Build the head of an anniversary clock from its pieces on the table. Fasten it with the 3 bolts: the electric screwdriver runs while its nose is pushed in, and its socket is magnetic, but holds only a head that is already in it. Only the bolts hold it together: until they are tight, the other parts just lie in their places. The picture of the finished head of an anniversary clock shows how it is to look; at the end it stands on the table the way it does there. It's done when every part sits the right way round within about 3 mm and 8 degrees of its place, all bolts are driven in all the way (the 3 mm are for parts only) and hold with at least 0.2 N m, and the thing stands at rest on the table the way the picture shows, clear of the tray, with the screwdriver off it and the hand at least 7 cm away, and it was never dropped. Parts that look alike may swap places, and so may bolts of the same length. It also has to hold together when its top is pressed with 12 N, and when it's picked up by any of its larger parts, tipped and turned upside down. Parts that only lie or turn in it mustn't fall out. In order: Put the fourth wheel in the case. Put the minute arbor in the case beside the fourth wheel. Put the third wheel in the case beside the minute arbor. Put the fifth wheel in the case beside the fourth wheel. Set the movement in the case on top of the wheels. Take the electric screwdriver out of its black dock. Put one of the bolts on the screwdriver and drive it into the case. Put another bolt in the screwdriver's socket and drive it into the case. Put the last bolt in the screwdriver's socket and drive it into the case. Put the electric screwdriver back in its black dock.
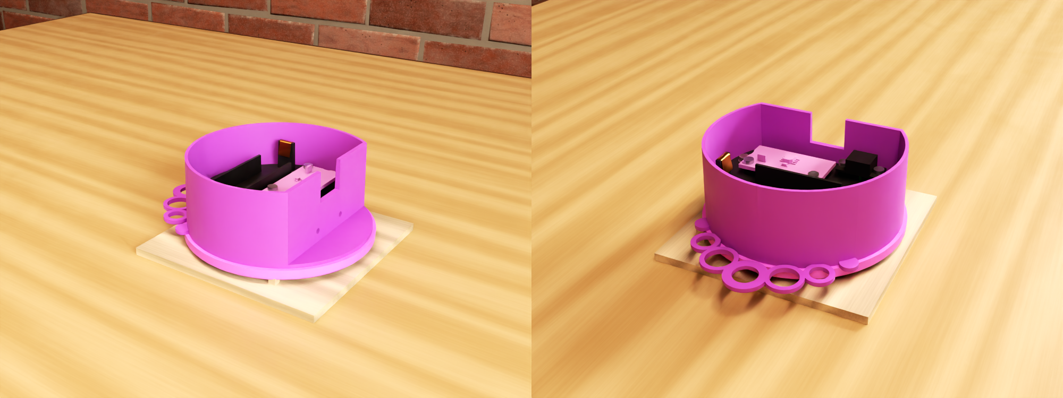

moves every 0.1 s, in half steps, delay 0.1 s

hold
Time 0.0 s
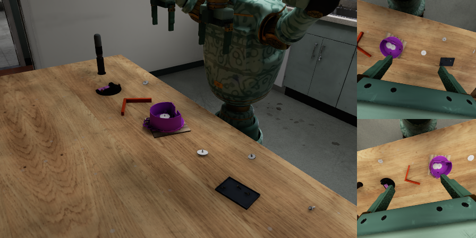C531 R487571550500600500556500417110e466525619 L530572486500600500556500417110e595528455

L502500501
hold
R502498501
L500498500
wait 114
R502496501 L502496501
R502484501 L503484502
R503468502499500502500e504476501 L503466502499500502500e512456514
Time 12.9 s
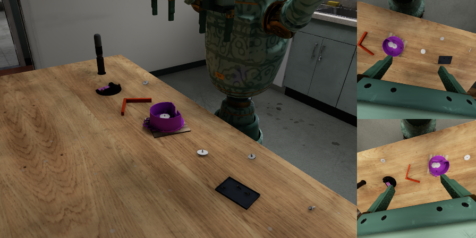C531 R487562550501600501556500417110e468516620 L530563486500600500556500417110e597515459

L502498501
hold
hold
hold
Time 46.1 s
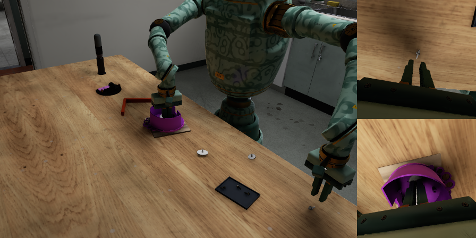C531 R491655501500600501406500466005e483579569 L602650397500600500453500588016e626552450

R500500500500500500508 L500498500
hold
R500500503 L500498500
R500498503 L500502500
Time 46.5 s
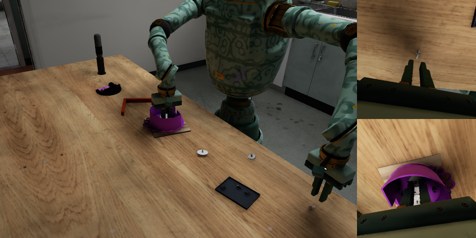C531 R491655501500600501406501466013e483579569 L602650397500600500453500588016e626552450

R500496503 L500512500500502500500
R500486500 L500522503500504500500
R500470500 L500536503500504500500
R500450500 L499542502
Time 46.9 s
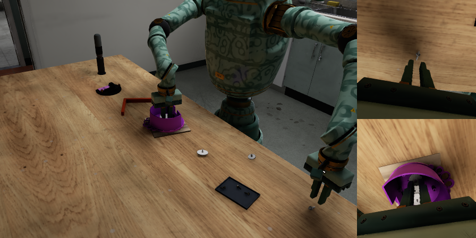C531 R491653501500600501406501466013e483579570 L602654397500600500454500589016e624553449

R500432500 L502536501500502500500
R500426500 L500526500
R502440501 L502514501
R502462501 L499506502
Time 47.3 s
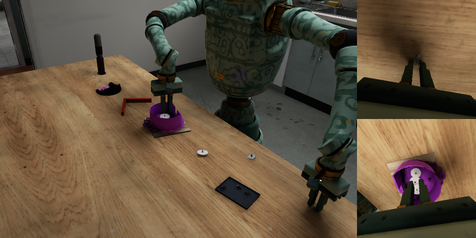C531 R491639501500600500406500466013e479571570 L602661397500600500455500589016e619557448

R499482502
R500494500 L502502501500500500484
hold
hold
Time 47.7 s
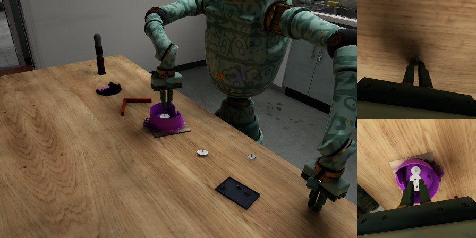C531 R491636501500600501406500466013e479568571 L602661397500600500455500589004e617557448

hold
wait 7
Le478492495
hold
hold
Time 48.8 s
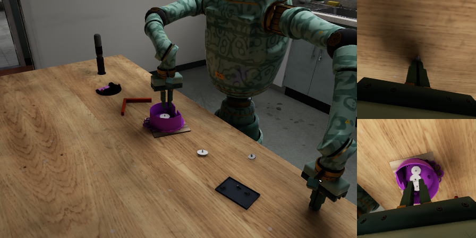C531 R492636501500600501406500466013e478568570 L602661397500600500455500589003e614555447

L500502500
hold
hold
hold
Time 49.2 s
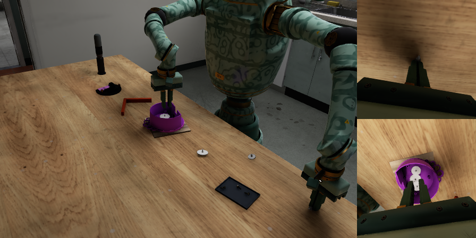C531 R491636501500600501406501466013e478568570 L602661397500600500455500589003e614555447

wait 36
L500498503
L500494503
L499484502e517494504
L498472503
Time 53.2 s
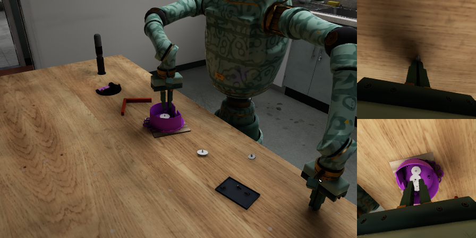C531 R491636501500600501406501466013e478568570 L602661397500600500455500589003e614555447

L490462515503506502500
L480458528505512504500
L464456545508518506500
L451456561511522509500
